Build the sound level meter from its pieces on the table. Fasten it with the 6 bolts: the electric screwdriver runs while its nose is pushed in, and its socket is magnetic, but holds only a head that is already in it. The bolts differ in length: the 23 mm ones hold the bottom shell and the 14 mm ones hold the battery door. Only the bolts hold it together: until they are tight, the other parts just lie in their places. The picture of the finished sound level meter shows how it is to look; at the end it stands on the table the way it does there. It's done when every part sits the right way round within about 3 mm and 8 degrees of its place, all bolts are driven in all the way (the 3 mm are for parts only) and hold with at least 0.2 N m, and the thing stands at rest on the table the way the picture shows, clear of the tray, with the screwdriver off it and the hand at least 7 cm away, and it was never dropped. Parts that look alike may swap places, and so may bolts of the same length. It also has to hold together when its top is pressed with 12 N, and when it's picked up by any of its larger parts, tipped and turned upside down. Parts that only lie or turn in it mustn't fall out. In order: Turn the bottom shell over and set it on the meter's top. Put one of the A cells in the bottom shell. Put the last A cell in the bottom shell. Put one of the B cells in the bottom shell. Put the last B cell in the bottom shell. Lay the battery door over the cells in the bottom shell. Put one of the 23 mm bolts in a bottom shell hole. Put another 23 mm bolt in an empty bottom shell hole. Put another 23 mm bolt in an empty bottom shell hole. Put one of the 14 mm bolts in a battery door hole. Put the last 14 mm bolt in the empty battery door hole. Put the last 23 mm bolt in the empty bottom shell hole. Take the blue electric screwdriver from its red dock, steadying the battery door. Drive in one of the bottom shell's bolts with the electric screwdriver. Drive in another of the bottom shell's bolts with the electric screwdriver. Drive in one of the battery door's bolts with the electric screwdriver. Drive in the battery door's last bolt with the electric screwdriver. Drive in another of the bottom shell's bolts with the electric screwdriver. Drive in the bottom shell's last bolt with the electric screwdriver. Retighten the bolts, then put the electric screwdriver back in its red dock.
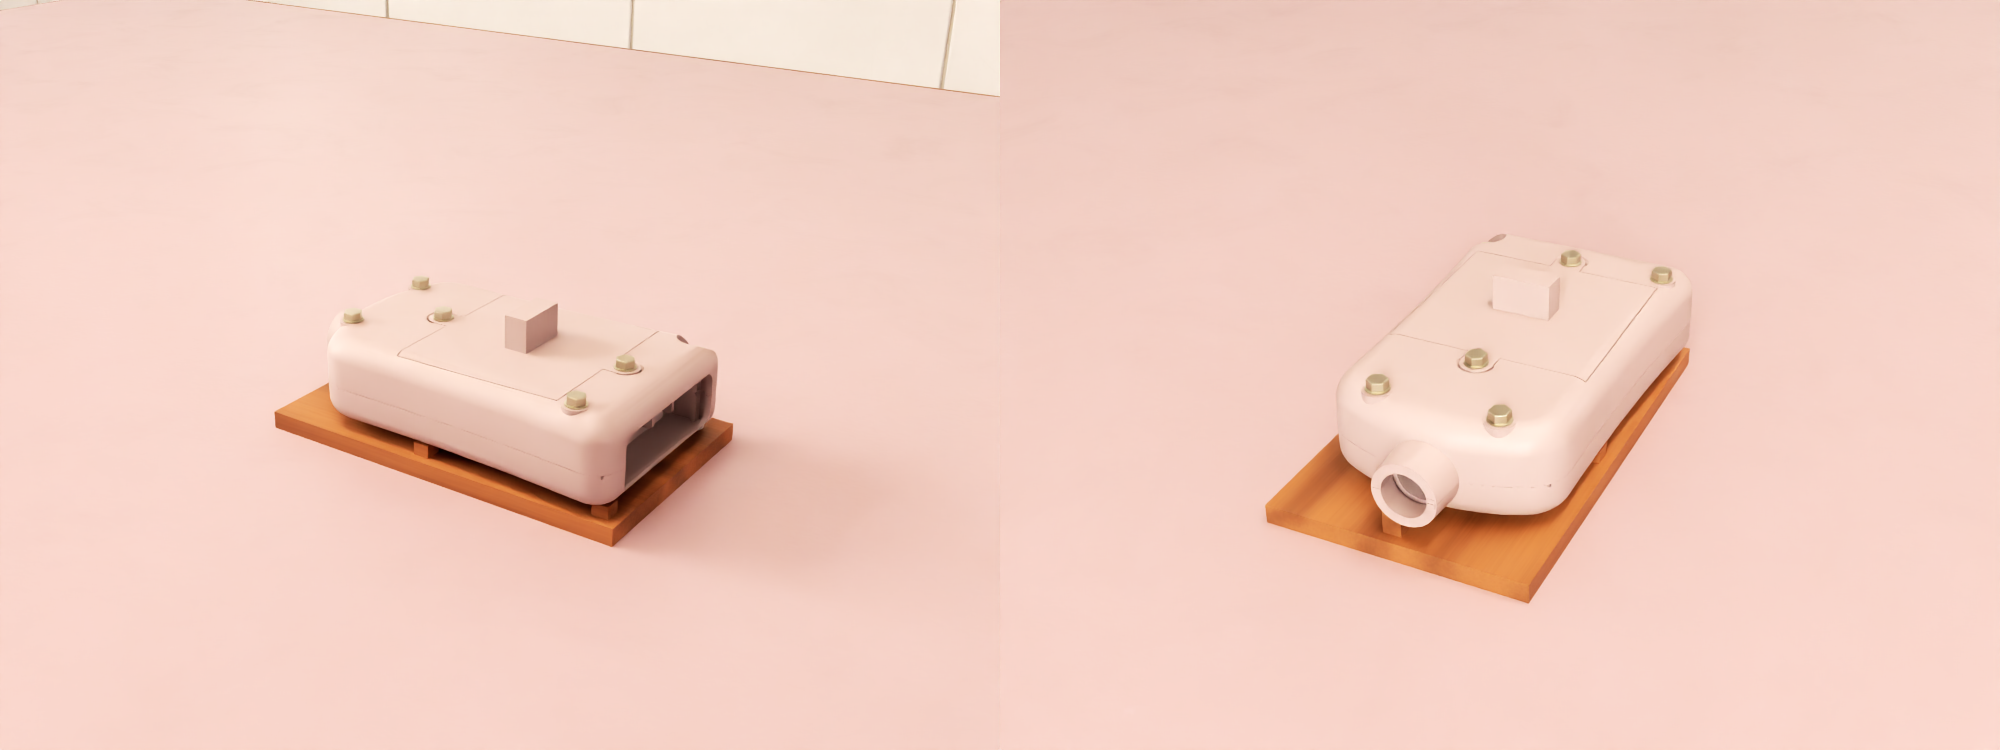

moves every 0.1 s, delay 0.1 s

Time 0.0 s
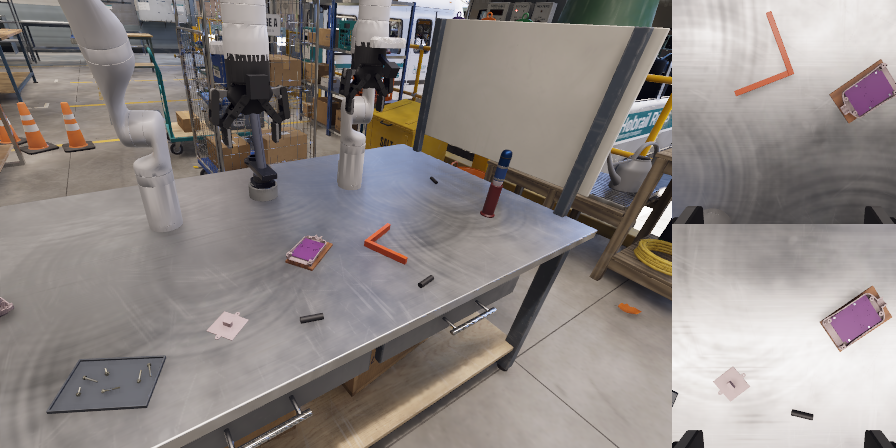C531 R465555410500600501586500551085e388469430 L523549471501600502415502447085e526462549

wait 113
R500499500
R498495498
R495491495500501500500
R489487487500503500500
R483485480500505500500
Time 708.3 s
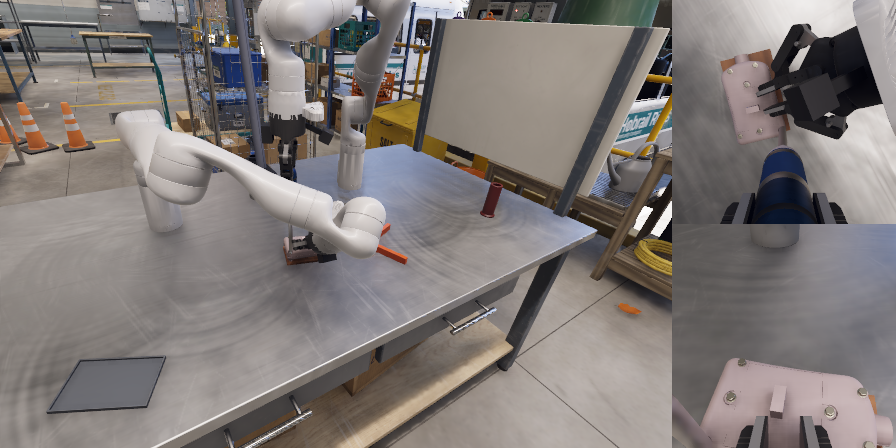C531 R492626432468560573592500540018e441556382 L479581428500600501503501400033e531487486

L500499500
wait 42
L499500500
L499501500
L499503500
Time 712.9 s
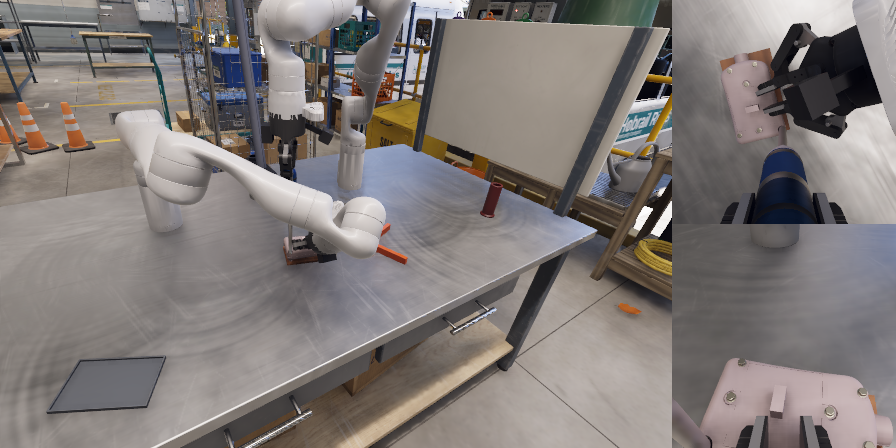C531 R492626432468560573592500540018e441556382 L479581428500600501503501400033e530487486

L500503500
L500503500
L500503501
L500504500
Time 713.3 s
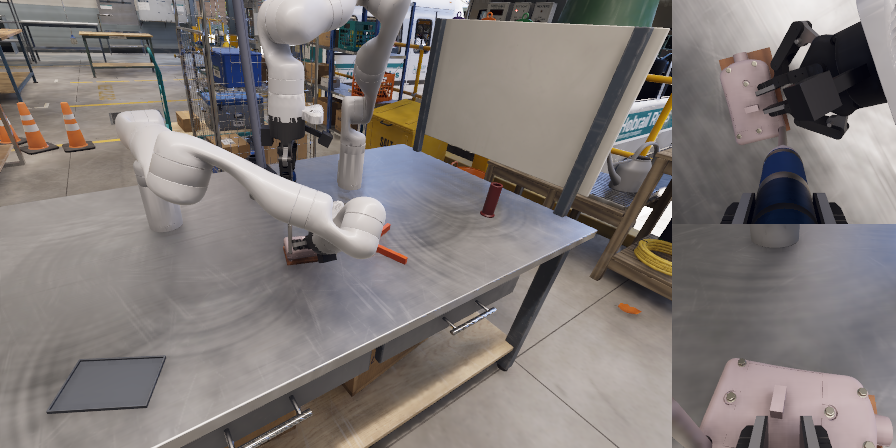C531 R492626432468560573592500540018e441556382 L478582428500600501503501400033e530488486

L500506500
L500506500
L501506500
L501506501
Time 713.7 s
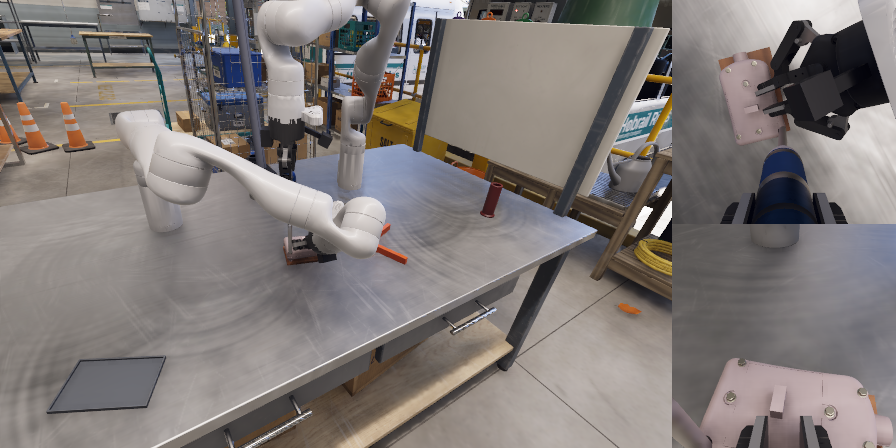C531 R492626432468560573592500540018e441556382 L478583428500600501503501400033e530488485

L501506502
hold
L499504502
L499504501
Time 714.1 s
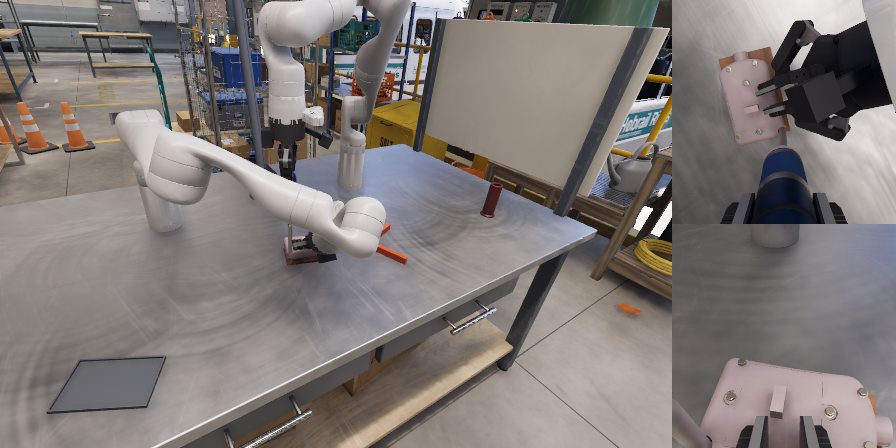C531 R492626432468560573592500540018e441556382 L479583428500600500504500400033e531487486

L498504500
L499504499
hold
L501504500
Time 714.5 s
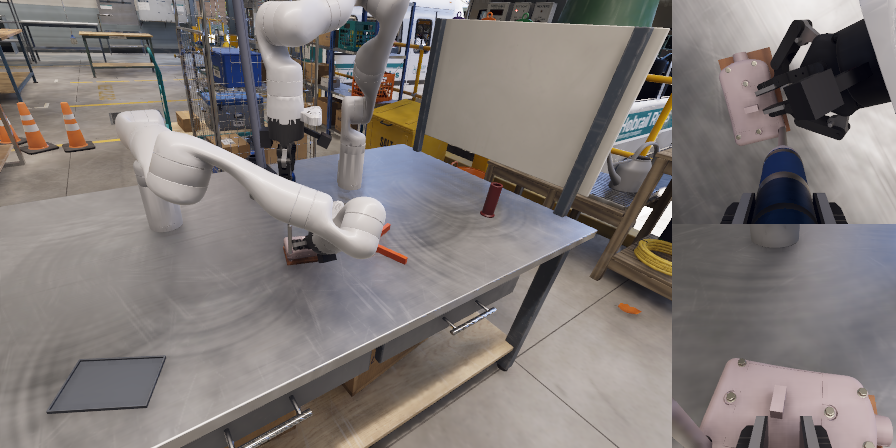C531 R492626432468560573592500540018e441556382 L478583428500600501503501400033e530488485

L502504501
hold
L500505502
L500506501
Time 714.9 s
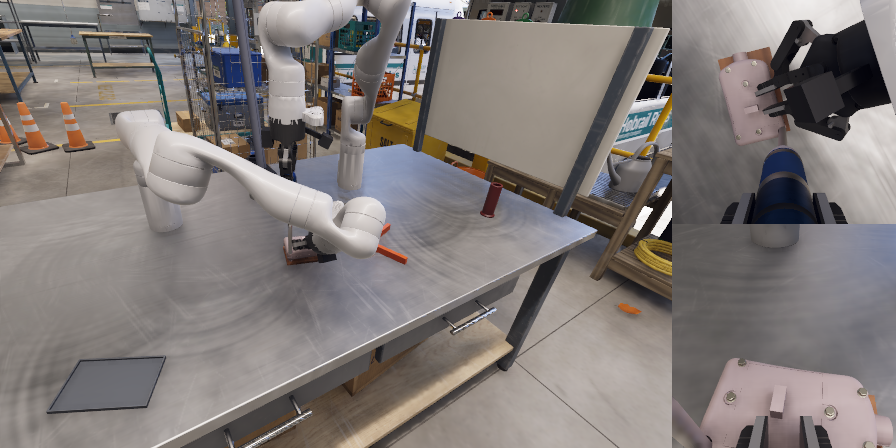C531 R492626432468560573592500540018e441556382 L479583428500600501504501400033e531487486

L500507501
L500507501
hold
L500507502
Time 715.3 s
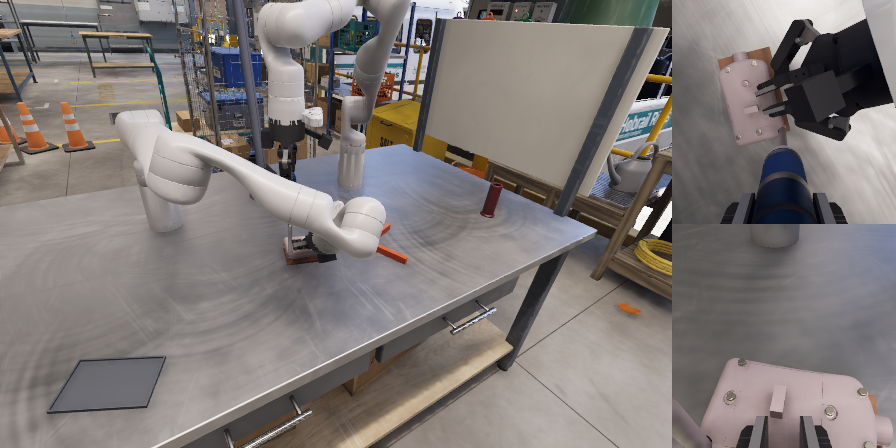C531 R492626432468560573592500540018e441556382 L478584428500600500503500400033e530488486

hold
hold
hold
hold
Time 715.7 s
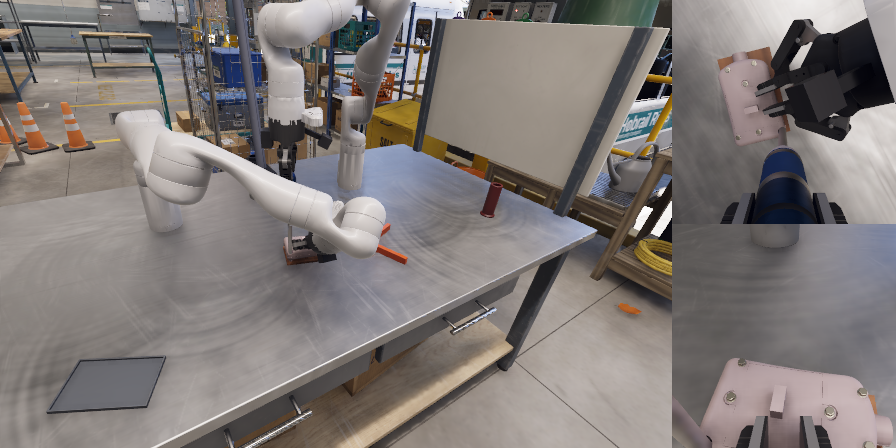C531 R492626432468560573592500540018e441556382 L478584428500600500504500400033e530487486

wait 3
L500506501
L500502499
L500497499
L500493499
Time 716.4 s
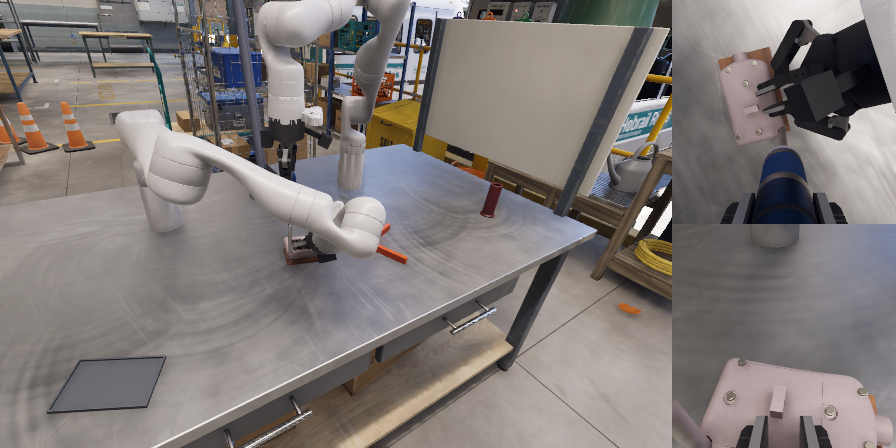C531 R492626432468560573592500540018e441556382 L478583428500600501503501400033e530488486

L500489501
L498485502
L497487506
L497493516
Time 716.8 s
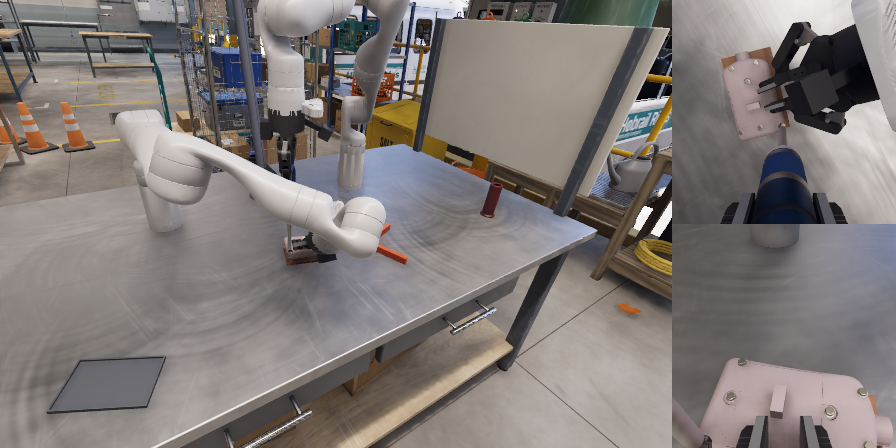C531 R492626432468560573592500540018e441556382 L478578429499600501503501400033e530486487

L498494524
L497495526
L497499523
L497501518
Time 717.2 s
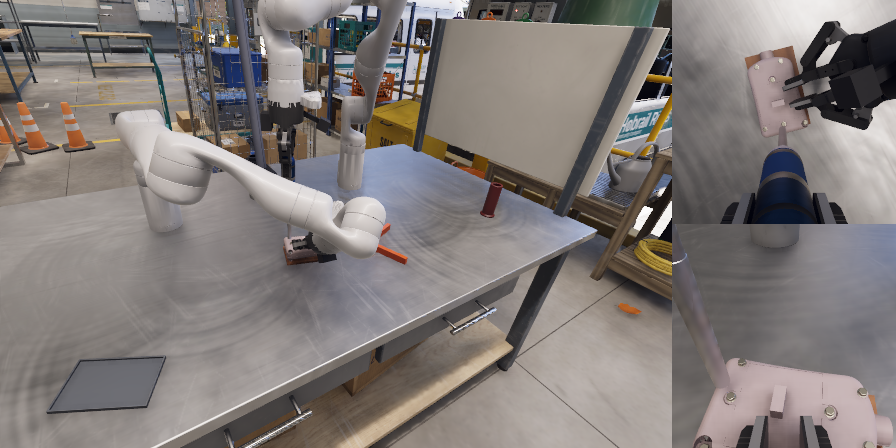C531 R492626432468560573592500540018e441556382 L477577439500600501503501400033e531481495

L498502513
L499503508
L499503504
L499502502
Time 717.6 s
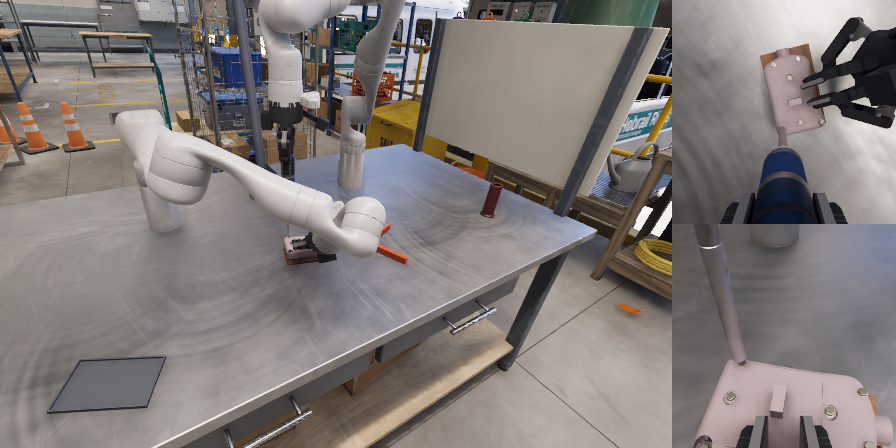C531 R492626432468560573592500540018e441556382 L476578443500600501503501400033e531479497

hold
hold
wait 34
L501500499
L501501499
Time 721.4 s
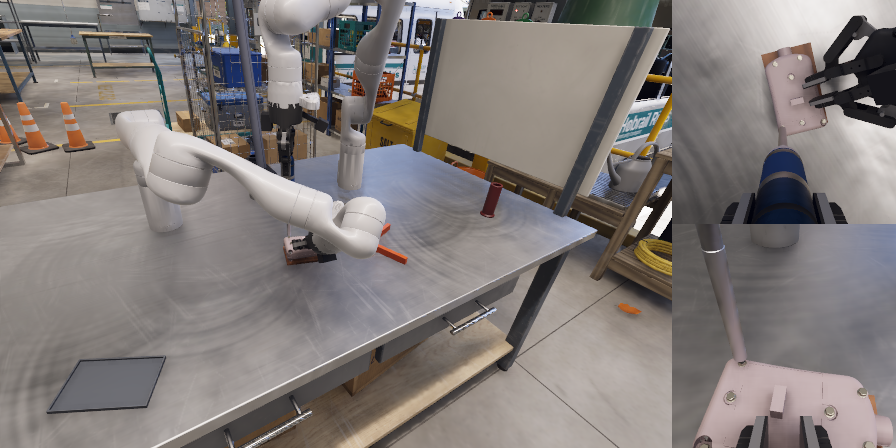C531 R492626432468560573592500540018e441556382 L476579443499600501503501400033e531479497

L501503500
L500504501
L500504501
L500504501
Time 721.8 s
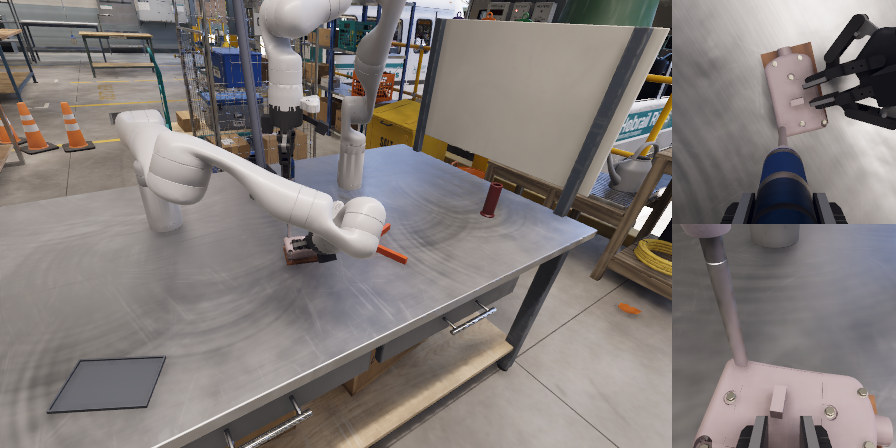C531 R492626432468560573592500540018e441556382 L476581443499600501503501400033e531480496

L500504500
L501504499
L501504500
L502504501
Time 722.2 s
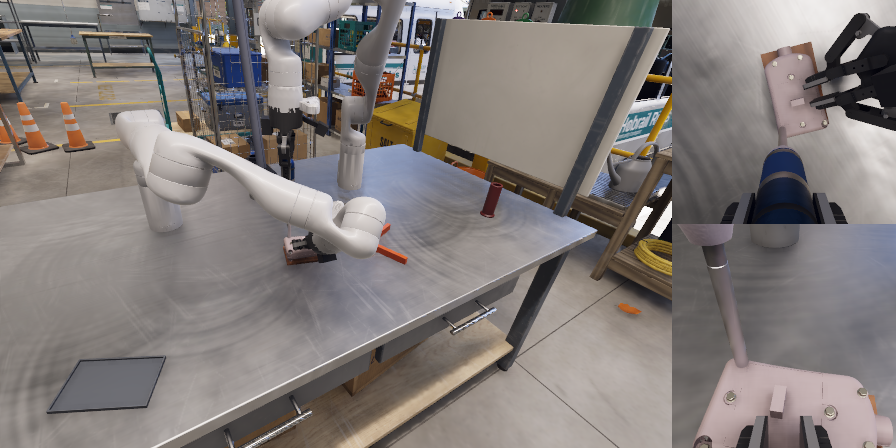C531 R492626432468560573592500540018e441556382 L476581443499600501503501400033e531480496

hold
L500503501
L499503501
L499503500
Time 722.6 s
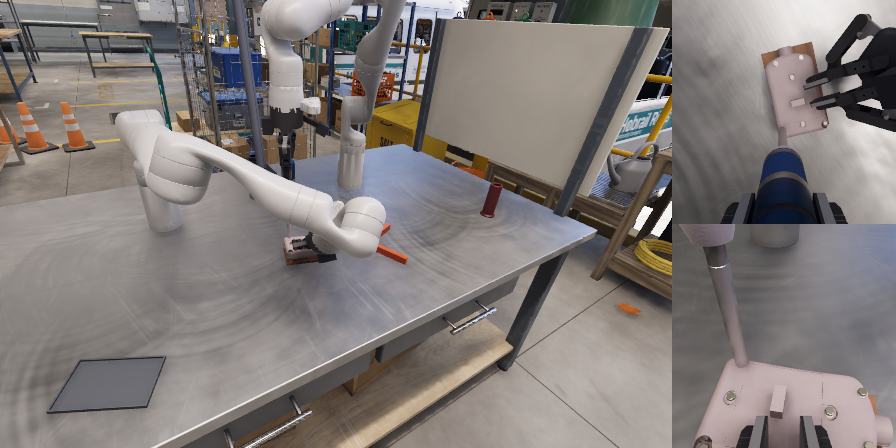C531 R492626432468560573592500540018e441556382 L476581443499600500504500400033e531480496

hold
L501503499
L502503499
L502504500
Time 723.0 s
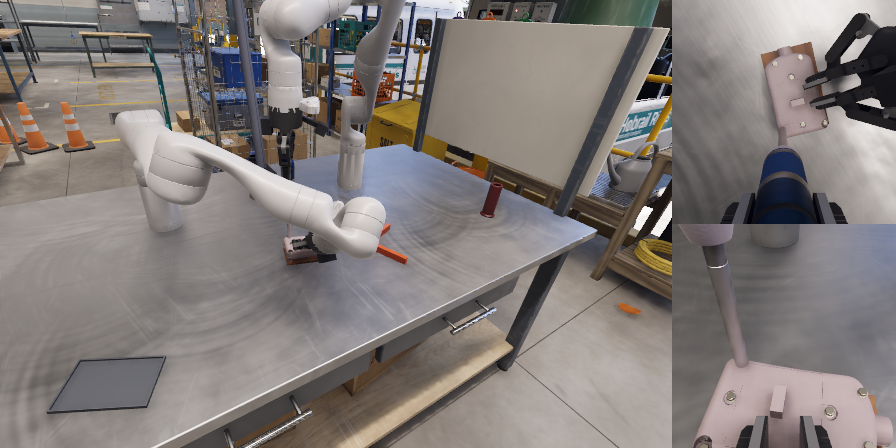C531 R492626432468560573592500540018e441556382 L476581443499600501503501400033e531480496

hold
hold
L500504500
L501505501
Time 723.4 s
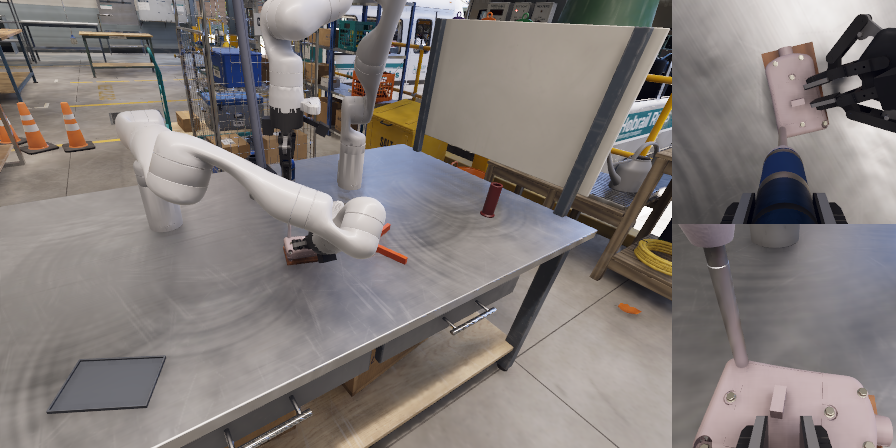C531 R492626432468560573592500540018e441556382 L476581443499600501504501400033e531480496

L501506501
L501506501
hold
hold
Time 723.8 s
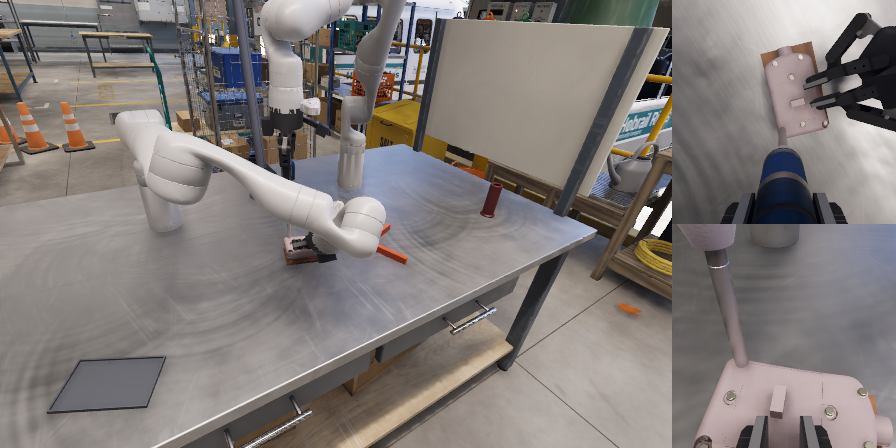C531 R492626432468560573592500540018e441556382 L476582443499600501504501400033e531480496

hold
hold
L501505501
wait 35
L501504501
L501500500
L501496500
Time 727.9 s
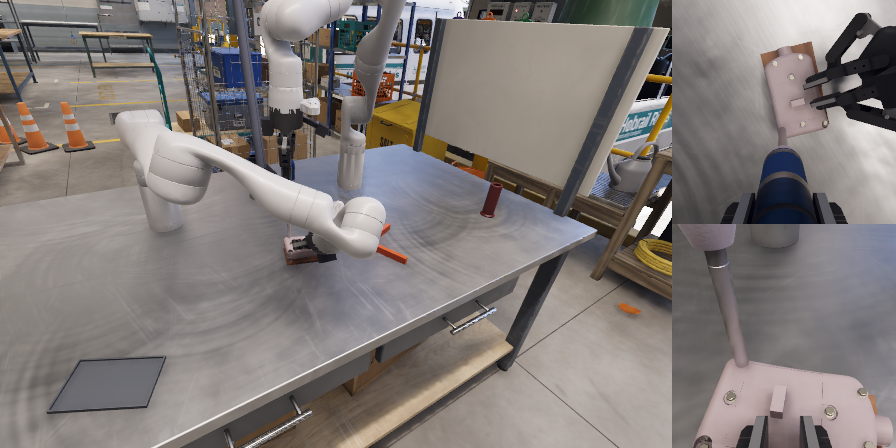C531 R492626432468560573592500540018e441556382 L476581443499600500503500400033e531480497

L501495500
L500492500
L500487500
L501485501500499499500
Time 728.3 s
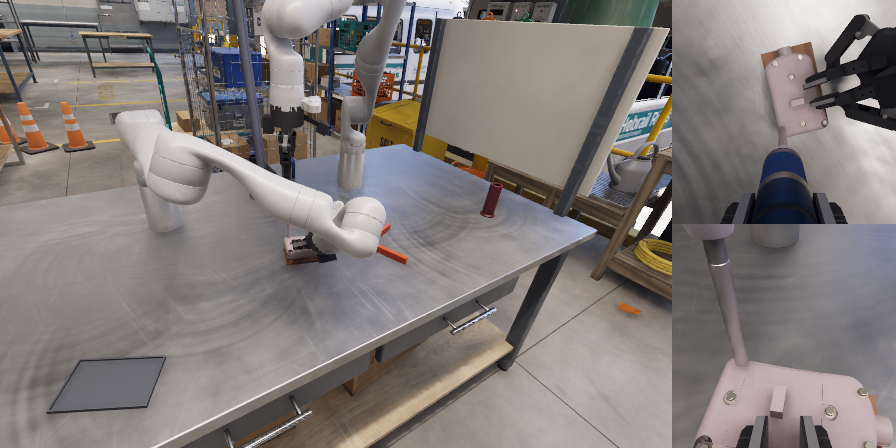C531 R492626432468560573592500540018e441556382 L476580443499600501504501400033e532479497

L508481503500497500500
L517475505500494500500
L529472509500489500500
L538475515500486500500
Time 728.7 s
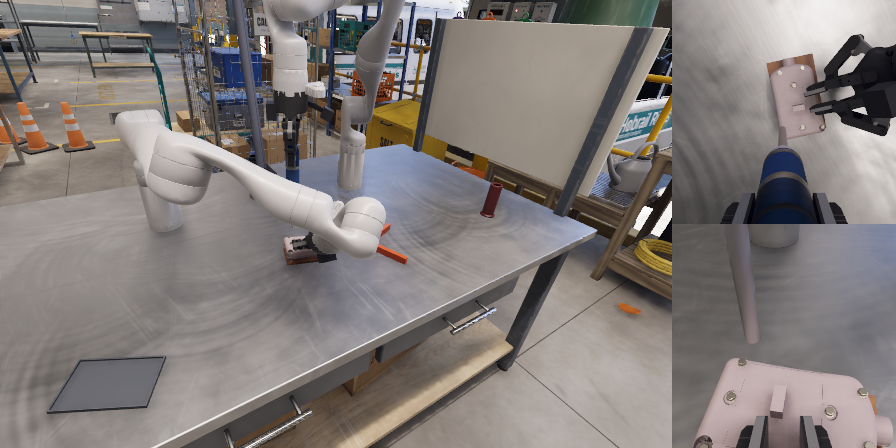C531 R492626432468560573592500540018e441556382 L480571445499600500508500400033e533476502

L545478517500484500500
L547481519501484500500
L547483519501483500500
L546486519501482500500
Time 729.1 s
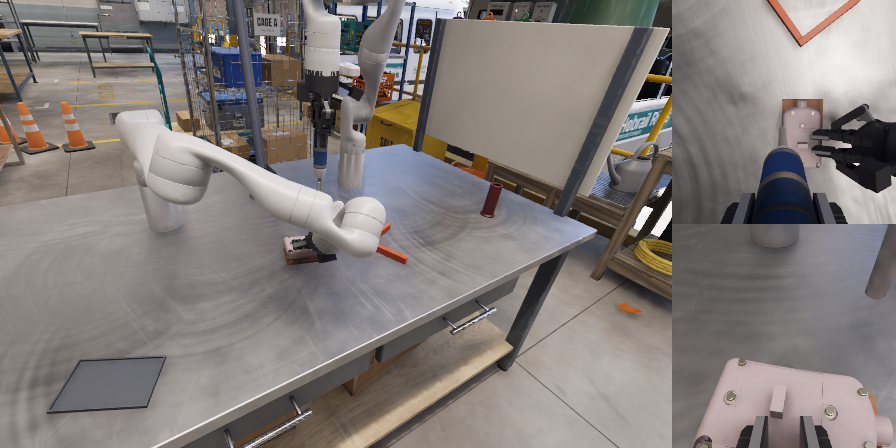C531 R492626432468560573592500540018e441556382 L498562451499600500530500405033e538469519

L546488518500482499500
L547490518500483499500
L548490518500483500500
L549490519501482500500
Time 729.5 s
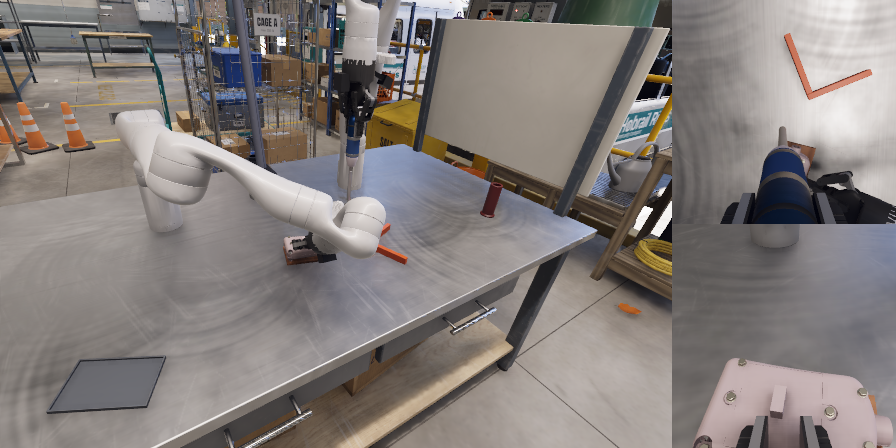C531 R492626432468560573592500540018e441556382 L521556460499600500556500417033e537464539

L549490520501482500500
L548490520500482499500
L549492520500482499500
L550494519501482499500
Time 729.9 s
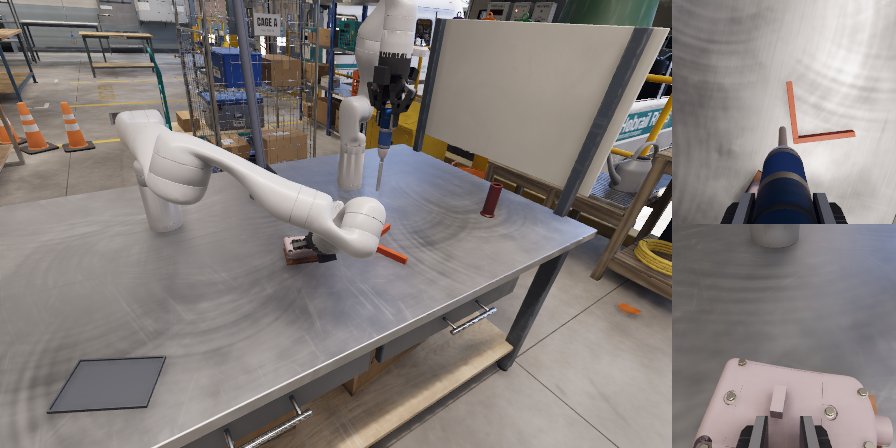C531 R492626432468560573592500540018e441556382 L539553467499600500574501433033e534463546

L551495520501482500500
L550494520500483500500
L549495520500482500500
L548496519500482499500
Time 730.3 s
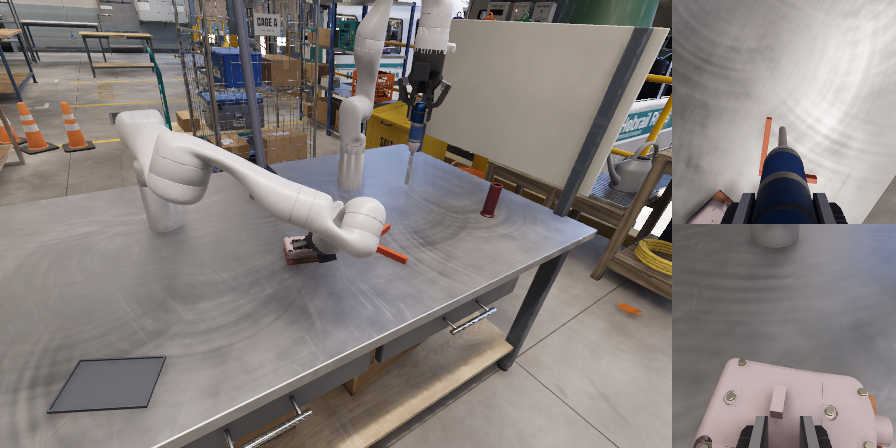C531 R492626432468560573592500540018e441556382 L564550476499600499591501458033e533463549

L549498519501482499500
L551498520500482500500e518502498
L551499521500482500500
L550500521500482500500
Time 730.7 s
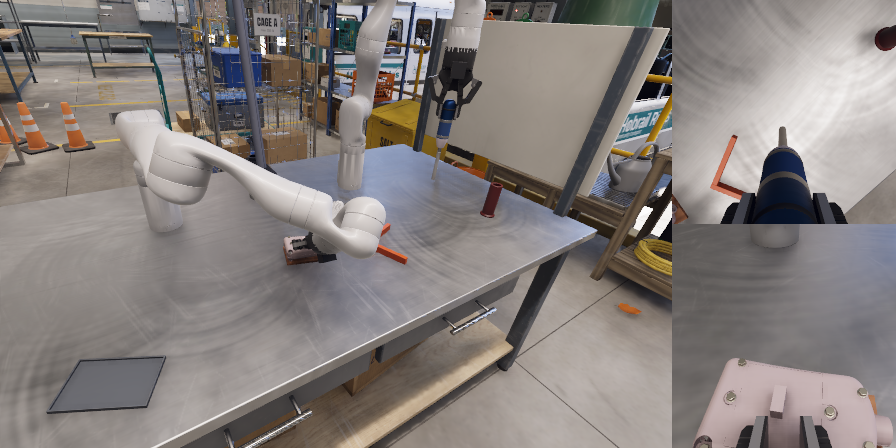C531 R492626432468560573592500540018e441556382 L582550483499600500598501481033e538463548

L549500520501483499500
L551501520501482499500
L549500520500482499500
L548500521500482500500
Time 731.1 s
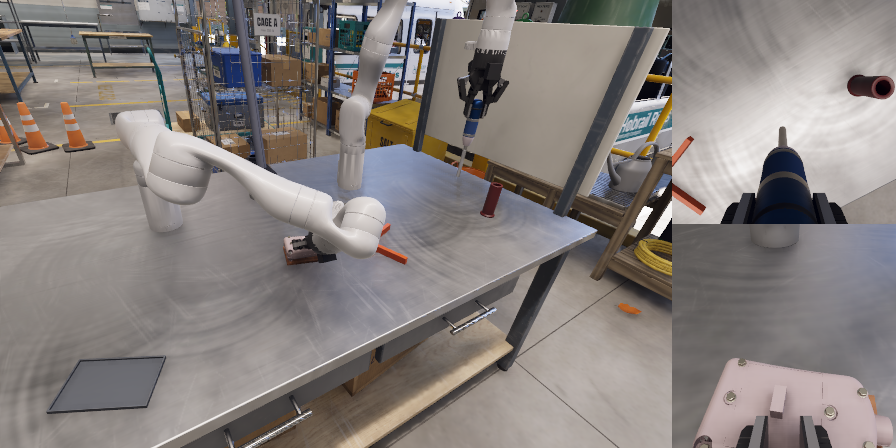C531 R492626432468560573592500540018e441556382 L607550493500600500599500511033e550466545

L548502521500482500500
L548505519500483500500
L546507518500484499500
L540507517500485499500
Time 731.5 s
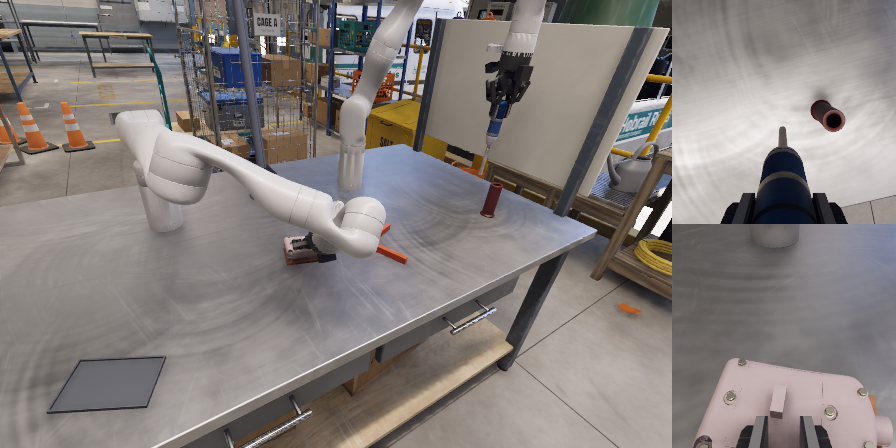C531 R492626432468560573592500540018e441556382 L625551500499600499594501534033e560469544

L532508514500488499500
L524509510500491499500
L515508505500495499500
L509507504500497500500
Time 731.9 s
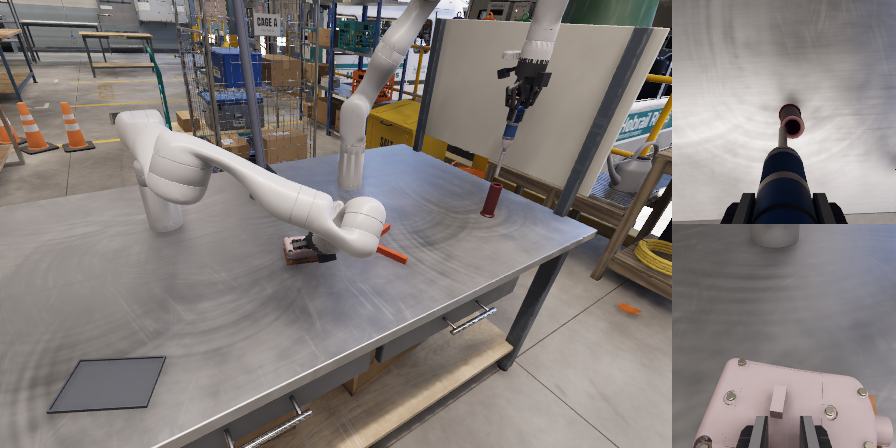C531 R492626432468560573592500540018e441556382 L641556506500600499586501551033e571474542

L504504502
hold
hold
hold
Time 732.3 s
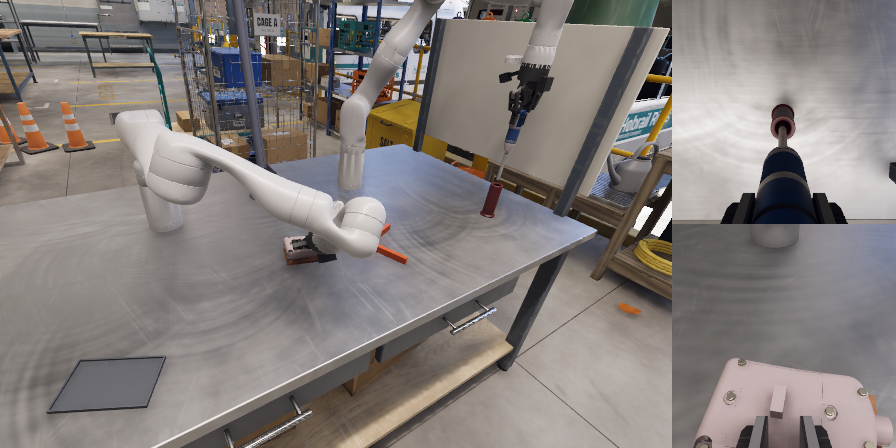C531 R492626432468560573592500540018e441556382 L642557507500600499585501553033e572474542

hold
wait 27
R498508500 L500500500
R498505500 L500504499
R498499499 L501510499
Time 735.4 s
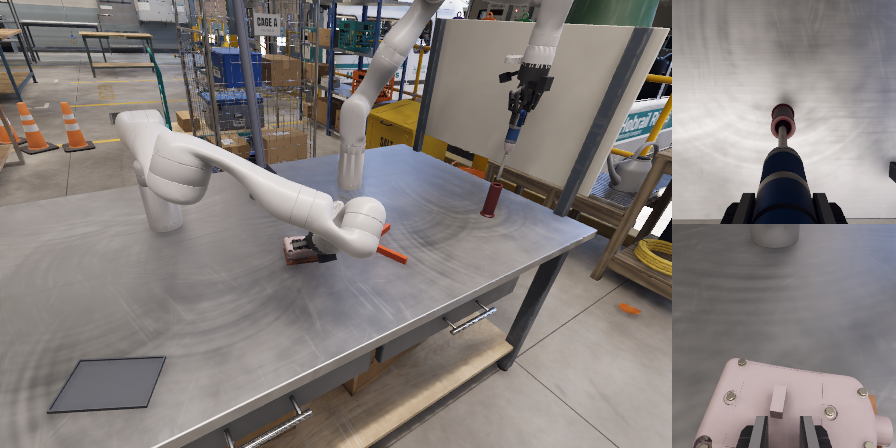C531 R492626432468560573592500540018e441556382 L642557507500600499585501553033e571474542

R499490497 L501517499
R501479494499500499500 L501525499
R507468488497500498500 L500533499
R510465483494500498500 L499539499
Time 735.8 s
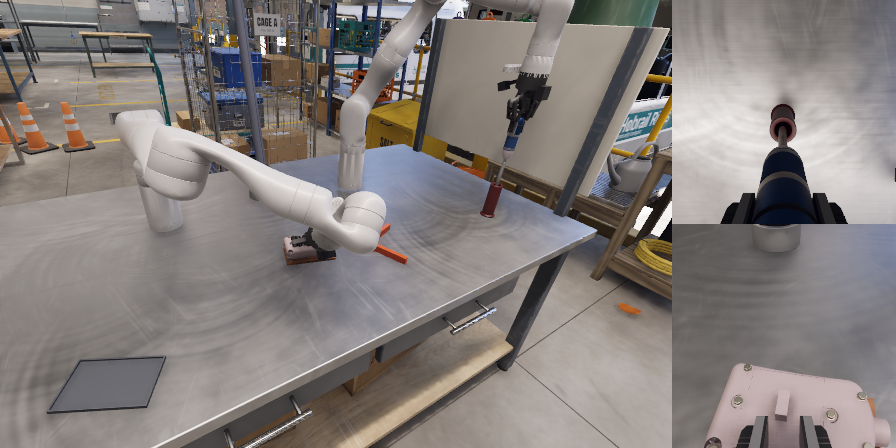C531 R491622431468561573592500540018e440553382 L643565506500600499585501553033e573475542

R512464480490500496500 L499537499e508505501
R511467479487500494500 L500531500
R508472482487500494500 L501523501
R505478487490500496500 L500517501
